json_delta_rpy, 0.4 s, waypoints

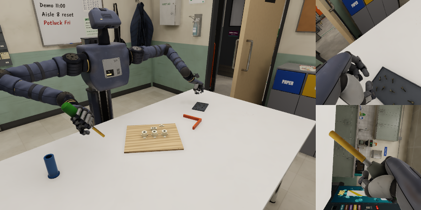R 559 -413 245, 71 -56 -42, 70 64 32, 0, tips 36 62 104, 20 34 73, 5 33 73, -9 28 69, -21 28 69. L 394 581 93, 18 4 -98, -17 -98 -7, 3, tips 18 -33 106, 18 -60 108, 7 -44 74, -10 -40 66, -21 -39 59. Camera 1186 -616 624, -66 63 -41, 69 73 0

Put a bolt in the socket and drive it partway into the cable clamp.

{"right": {"position": {"x": 46.8, "y": 105.2, "z": -20.3}, "rotation": {"roll": 13.4, "pitch": 1.6, "yaw": 4.5}, "thumb": {"thumb_x": -2.0, "thumb_y": 3.5, "thumb_z": -1.5}, "index": {"index_x": 0.9, "index_y": 10.7, "index_z": -15.1}, "middle": {"middle_x": -0.9, "middle_y": 10.9, "middle_z": -18.6}, "ring": {"ring_x": -2.0, "ring_y": 15.9, "ring_z": -15.2}, "little": {"little_x": 0.3, "little_y": 11.1, "little_z": -24.2}}, "left": {"position": {"x": -9.7, "y": 0.2, "z": -44.4}, "rotation": {"roll": 0.0, "pitch": 0.1, "yaw": 17.2}, "grip": 0.04, "thumb": {"thumb_x": 0.0, "thumb_y": 0.2, "thumb_z": 0.1}, "index": {"index_x": -0.2, "index_y": -0.1, "index_z": 0.1}, "middle": {"middle_x": -0.1, "middle_y": -0.1, "middle_z": -0.4}, "ring": {"ring_x": 0.0, "ring_y": -0.1, "ring_z": 0.1}, "little": {"little_x": 0.1, "little_y": -0.1, "little_z": -0.3}}}
